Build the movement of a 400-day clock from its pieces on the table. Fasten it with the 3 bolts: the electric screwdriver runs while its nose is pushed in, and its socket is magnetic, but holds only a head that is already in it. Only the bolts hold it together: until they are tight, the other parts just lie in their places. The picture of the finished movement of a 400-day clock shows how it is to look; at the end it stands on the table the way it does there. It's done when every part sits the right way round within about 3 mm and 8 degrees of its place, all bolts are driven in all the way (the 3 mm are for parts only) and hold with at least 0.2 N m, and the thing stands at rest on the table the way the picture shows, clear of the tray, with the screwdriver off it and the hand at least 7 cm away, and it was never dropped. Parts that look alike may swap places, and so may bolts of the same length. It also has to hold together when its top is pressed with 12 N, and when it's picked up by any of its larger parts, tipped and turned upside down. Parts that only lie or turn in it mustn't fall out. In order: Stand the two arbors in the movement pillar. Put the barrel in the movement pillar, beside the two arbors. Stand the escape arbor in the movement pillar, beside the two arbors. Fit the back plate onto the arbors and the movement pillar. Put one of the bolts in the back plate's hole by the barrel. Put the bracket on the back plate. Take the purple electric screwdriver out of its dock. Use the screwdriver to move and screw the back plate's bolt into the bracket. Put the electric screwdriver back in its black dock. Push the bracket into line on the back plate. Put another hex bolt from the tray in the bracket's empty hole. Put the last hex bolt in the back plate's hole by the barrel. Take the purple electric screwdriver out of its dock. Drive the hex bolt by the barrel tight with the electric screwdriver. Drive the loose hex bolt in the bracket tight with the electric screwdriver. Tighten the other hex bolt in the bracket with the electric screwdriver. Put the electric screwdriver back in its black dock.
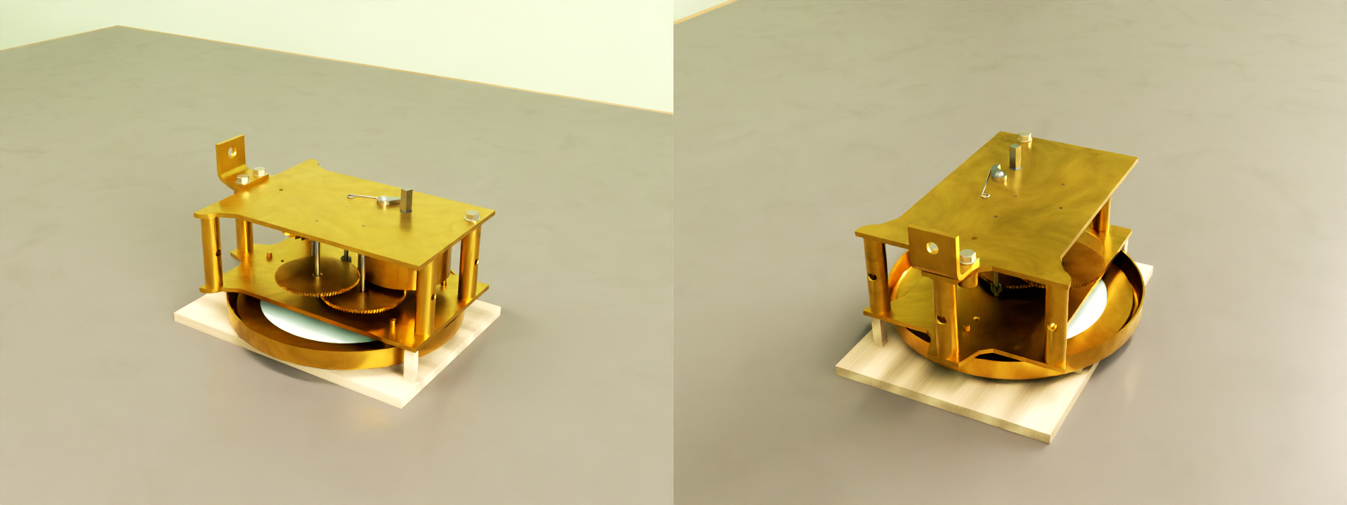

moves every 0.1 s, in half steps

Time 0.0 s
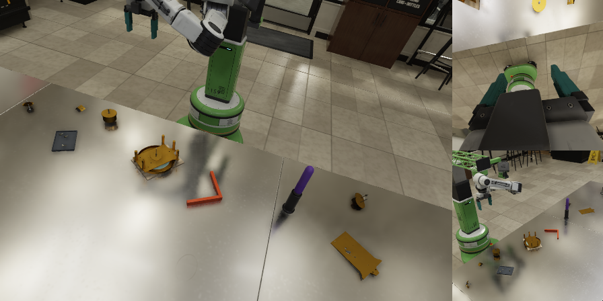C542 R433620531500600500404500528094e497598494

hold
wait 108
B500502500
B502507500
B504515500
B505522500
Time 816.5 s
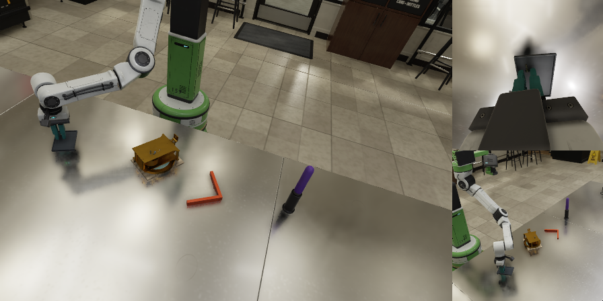C542 R366709463500600501593500536012e438635501

R499504502
R499504502
hold
hold
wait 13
R502498501
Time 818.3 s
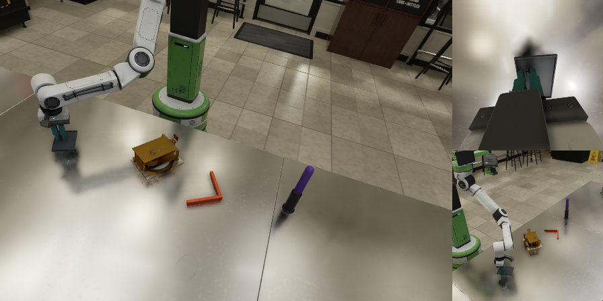C542 R365710463500600501593500536013e437635501

hold
R500500500
R500502500500500500488
R500500500
hold
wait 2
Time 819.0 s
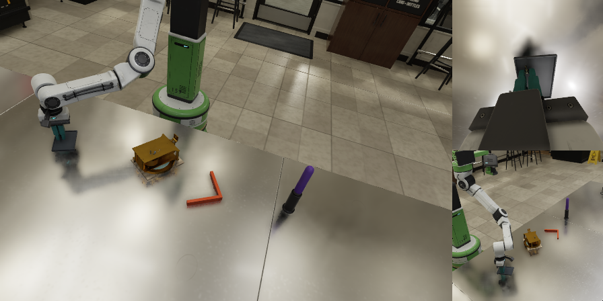C542 R366710463500600501593500535009e437635501

hold
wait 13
R500494500
R498480499
R508468496497498497500
R529462488491496492500
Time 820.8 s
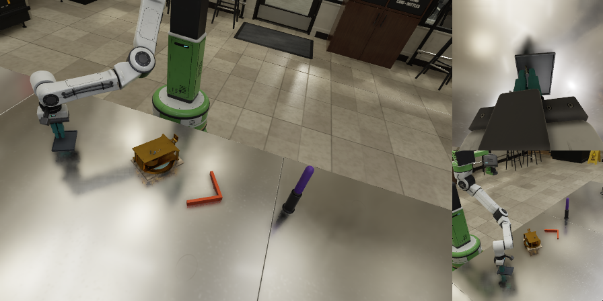C542 R366706463500600500593500536008e439634501

R556464477483494486500
R584470466476490479500
R600476462469488474500
R606476459466488472500
R608472456465488473500e558478494
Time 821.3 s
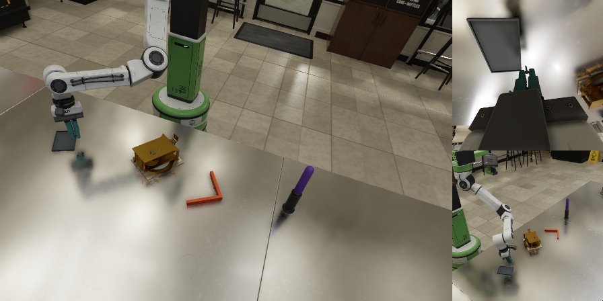C542 R387698454519596478589492545008e452632500

R610470454465488473500
R611470452464490475500
R607470454464490475500
R606470456463490476500
R606468459461490475500
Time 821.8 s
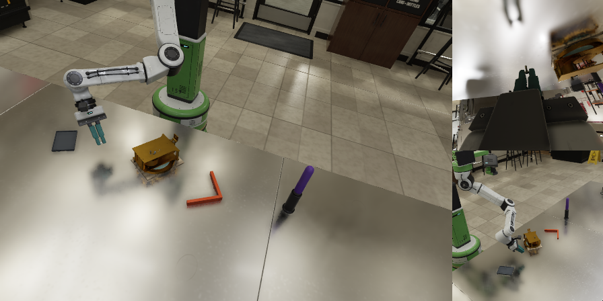C542 R416691442542577452582490556008e467626500

R606468461461490475500
R605468460461492478500
R603468462461494478500
R600468462463494479500
R589472466466494482500
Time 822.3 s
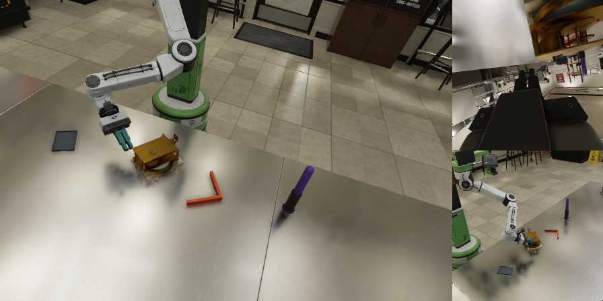C542 R444682431559546433576496564008e479621502

R573484473470496485500
R551498483479498490500
R525512492490500494500
R508518499
R499512502500500500500
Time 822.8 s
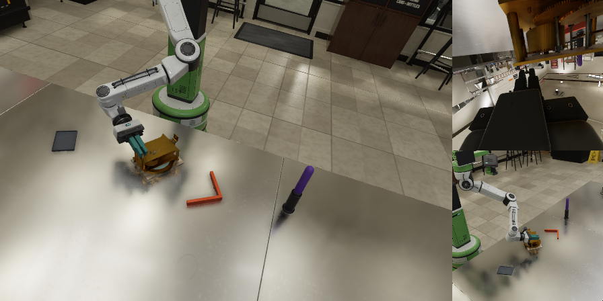C542 R455683427563530428575500566008e481621504

hold
hold
hold
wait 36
R502502501
R502506501
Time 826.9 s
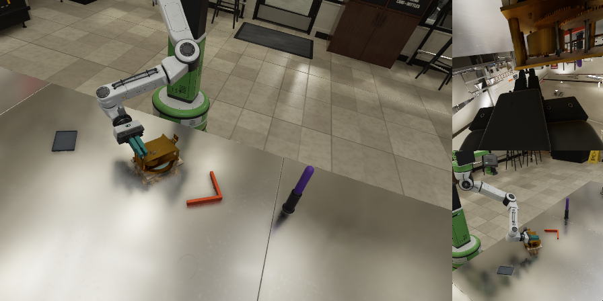C542 R455684427563530428575500566008e481622504

R500510503
R499508502
R497506500
R498504499
R500502500
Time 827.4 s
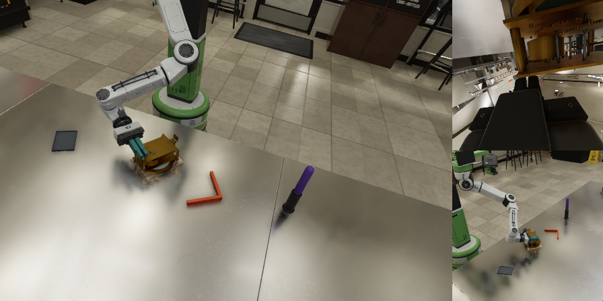C542 R455685427563530429575500566008e480623504

R500502500
R500502500
R500502500
R500502500
R500502500
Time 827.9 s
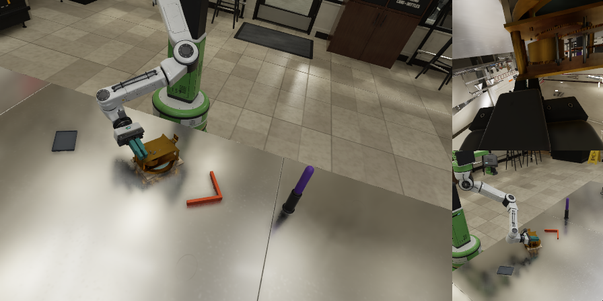C542 R455686427563530429575500566008e480623504

R500502500
R500502500
R500502500
R500502500
hold
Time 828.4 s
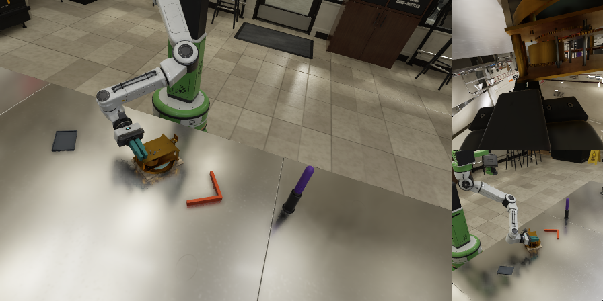C542 R455687427563530429575500566008e480623504

hold
hold
hold
hold
hold
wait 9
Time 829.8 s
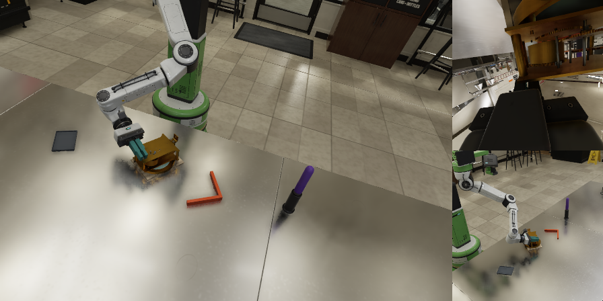C542 R455687427563530429575500566008e480624504

hold
hold
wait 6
R500500500500500500514
R500500500500500500508
hold
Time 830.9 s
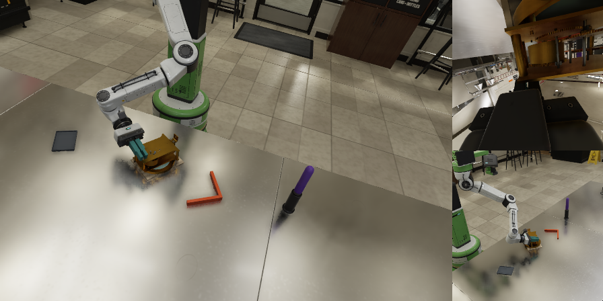C542 R455687427563530429575500566008e480624504

hold
hold
hold
hold
hold
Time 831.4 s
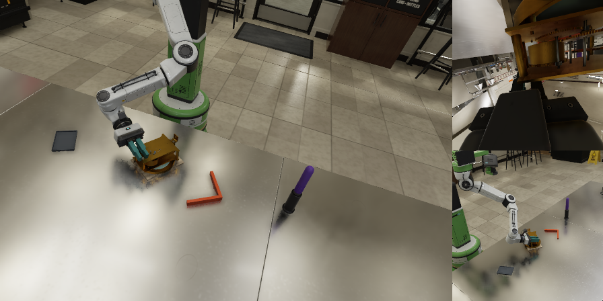C542 R455687427563530429575500566016e480624504

hold
hold
hold
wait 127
R499492502
R497480503
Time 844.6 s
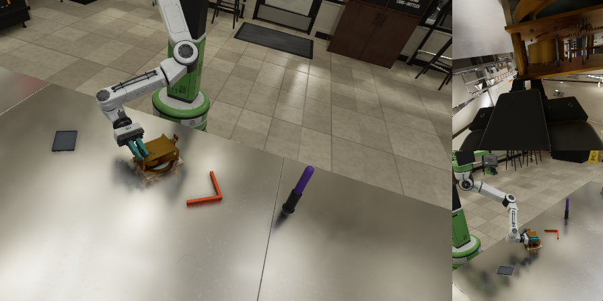C542 R455687427563530429575500566016e480623504

R499472504503500505536
R505470504514500514500
R513476506526500525500
R516488509537500534500
R518496510544500540500
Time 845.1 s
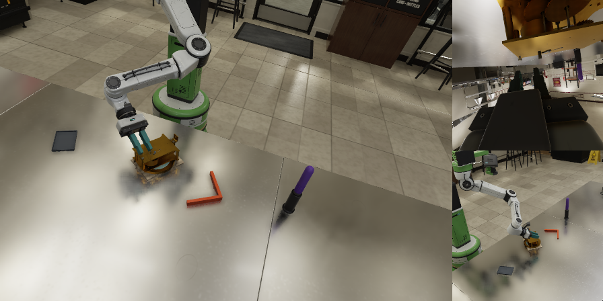C542 R457681429554556438575501566030e490617506

R519498511548500543500
R519496511548498543500
R517494514549498544500
R521490515548498546500
R531484519548498546500
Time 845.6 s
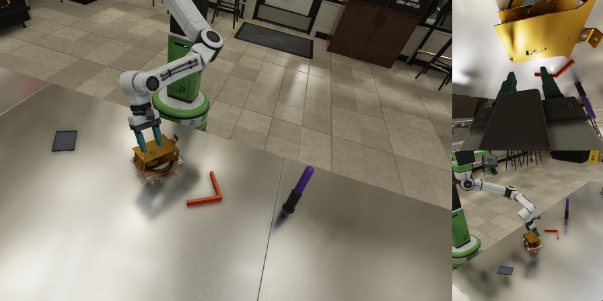C542 R462679433525592472574501568052e499612512

R546472520545498543500
R563458522539496538500
R580448523531496529500
R588444522520496520500
R591442519511496509500
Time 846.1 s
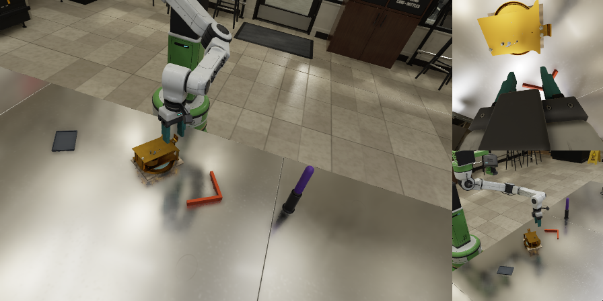C542 R479668437501600498571501570052e506607516

R592442515505494504500
R592442515502494501500
R593442514500496500500e533460526
R592444515500496500500
R589446515500494500500
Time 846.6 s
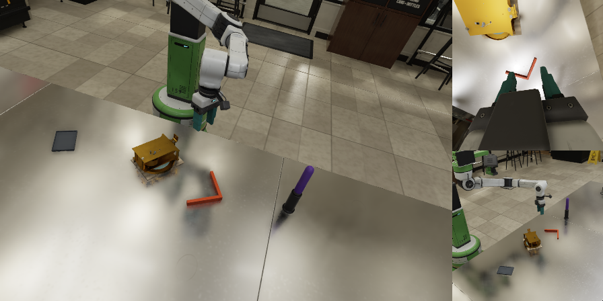C542 R506652442498600500568501573052e515597523

R579450515
R565458513500496500500
R549470510
R533478507
R519486506
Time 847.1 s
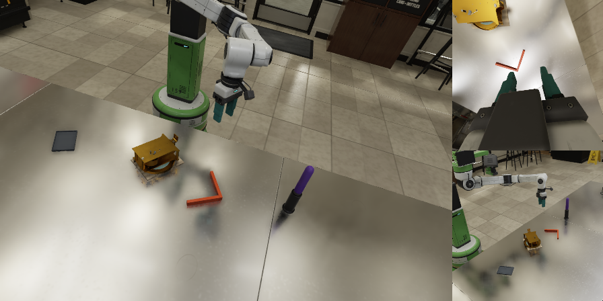C542 R520643444498600499566502575052e519592527

hold
hold
hold
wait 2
B500501500
B501506500
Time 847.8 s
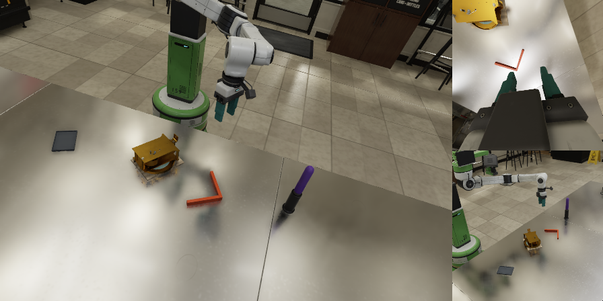C542 R521642444498600499566502575052e519591527

B503515500
B505523500
R503500500 B507531500
B508538499
B509544499
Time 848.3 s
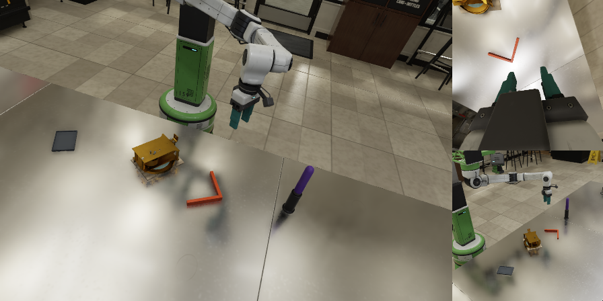C542 R535642436498600499566502575052e532591520

B510550500
B511554500
B512556500
B512557500
B512557500
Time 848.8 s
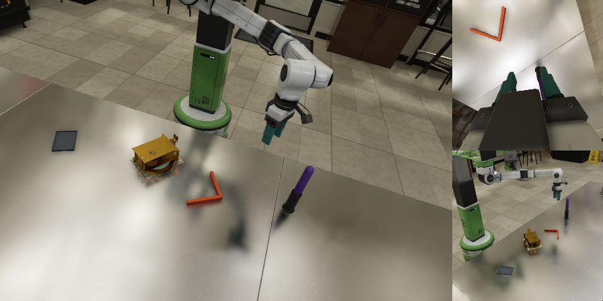C542 R562642421498600499566502575052e558591506

B512556500
B511552499
B510547499
B509542500
B507535500
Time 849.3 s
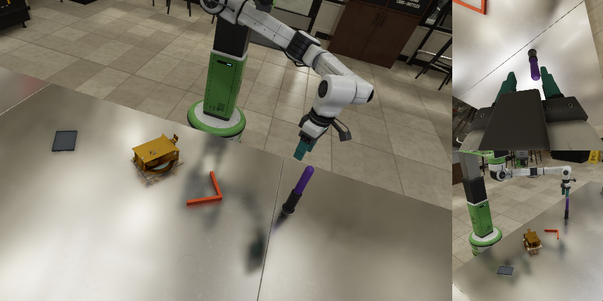C542 R585643408498600500567502575052e582591492

B506528500
B504519500
B502510500
hold
hold
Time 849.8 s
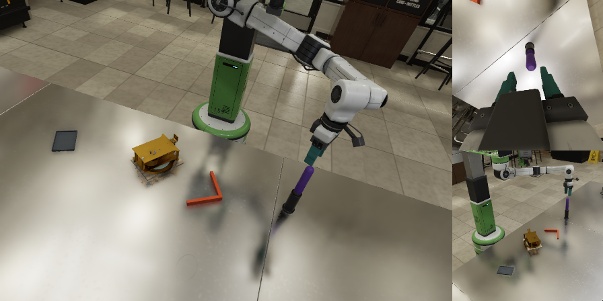C542 R591642405498600499567502575052e590591488

hold
hold
hold
hold
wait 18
R500504500
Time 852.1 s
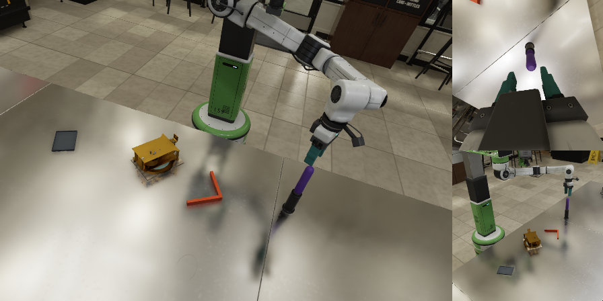C542 R591642405498600499567502575052e590591488

R502516501500502500500
R504530501500504500500
R509548502500508500500
R512560502498508499500
R509566502500506497500
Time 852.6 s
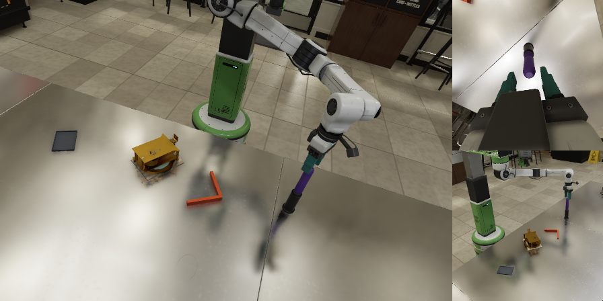C542 R593654405499600499570501571052e589596488

R506564502
R503562500
R500560500
R499560502
R499554502e493520499
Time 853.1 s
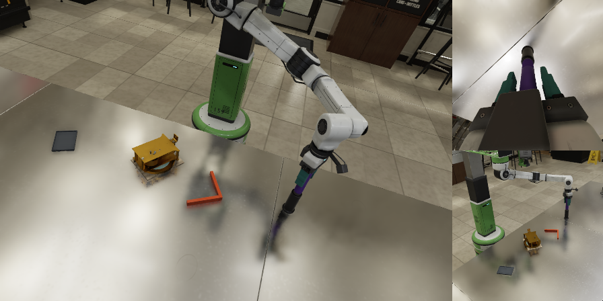C542 R593670406499600500571501571052e586604488

R499540502
R500524500
hold
R500510503500500500460
R500510503500500500460
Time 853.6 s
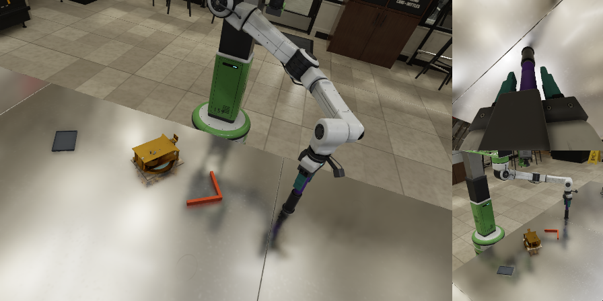C542 R593674405499600499571501571052e585606488

R500510503500500500460
hold
hold
R499510502502500501460
R499510502502500501465
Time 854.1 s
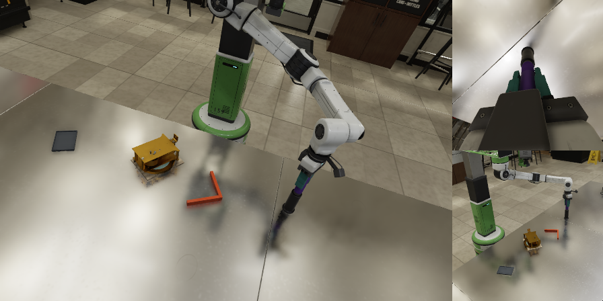C542 R594674406499600499571501571030e586606488

hold
hold
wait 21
R499500502
R499486502
R500466503
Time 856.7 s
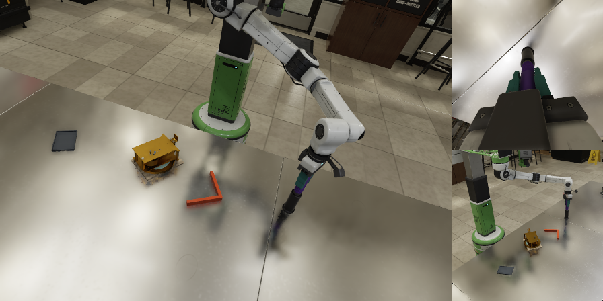C542 R593673406499600499571501571030e586606488

R499444502
R500438500
R498440499
R500440500
R498442499
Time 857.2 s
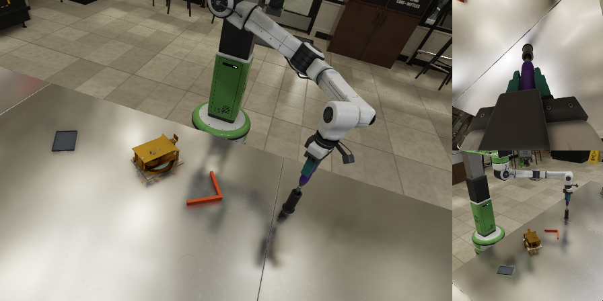C542 R593657406499600499571501571030e588600489

R500440500e510466501
R499440502
R483446504
R461458509
R433474514
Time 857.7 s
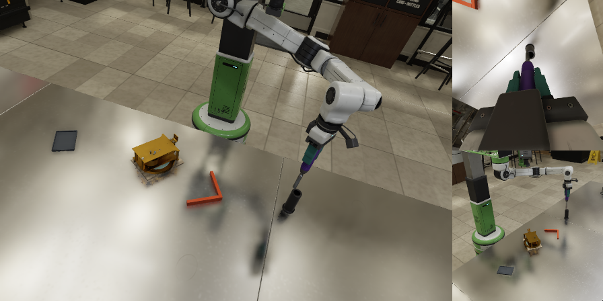C542 R588644407499600499571501571030e590593489

R410486516501498498500
R396494517e496510499
R392498516500498500500
R392500516500498500500
R389502516500498500500
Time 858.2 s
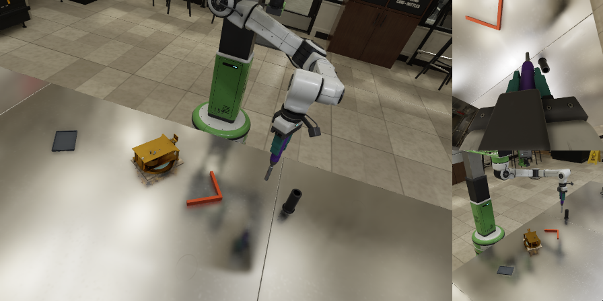C542 R561644411500600499569500572030e589597489

R393498515501498498500e485500474
R395498513500498500500e486480467
R396498514500498500500
R394498517500498500500e475500461
R391500518500498500500
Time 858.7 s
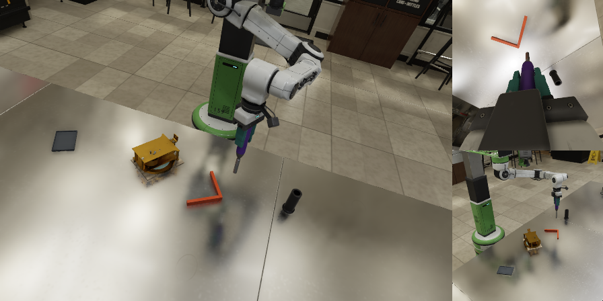C542 R533644416501600499568500573030e584596481

R392500519501498498500e469484450
R394498520e465476449
R394496520500498500500
R392496519500496500500e449500446
R394496517
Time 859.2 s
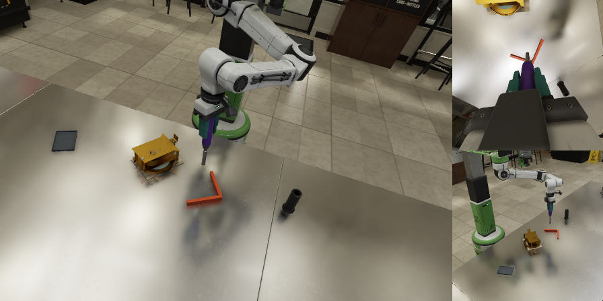C542 R504644421502600500566499575030e573594467

R393494515
R393498515500498500500
R393500515e425500447
R395498516500498500500
R396498517500498500500
